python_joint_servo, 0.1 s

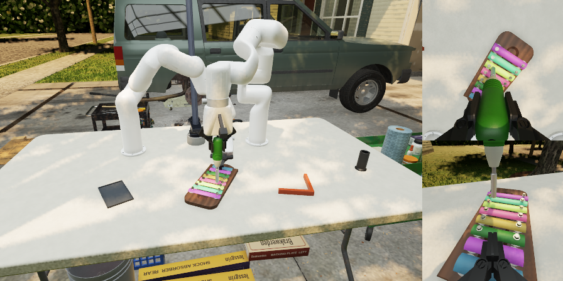R joints 82 37 -2 119 -75 74 155, 342 67 805, 90 -27 -33, -29 -96 0, 0. L joints 15 10 24 111 -6 60 41, 471 25 959, 1 1 -100, 0 -100 -1, 35. Camera 1308 -144 1360, -90 16 -41, 17 99 0
right.servo_j([1.433, 0.643, -0.032, 2.070, -1.304, 1.294, 2.701])
right.gripper.move(0.000)
left.servo_j([0.257, 0.174, 0.410, 1.933, -0.096, 1.042, 0.710])
left.gripper.move(0.035)

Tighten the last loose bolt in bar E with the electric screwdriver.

right.servo_j([1.430, 0.648, -0.031, 2.072, -1.305, 1.284, 2.701])
left.servo_j([0.243, 0.169, 0.401, 1.938, -0.096, 1.041, 0.688])
left.gripper.move(0.000)
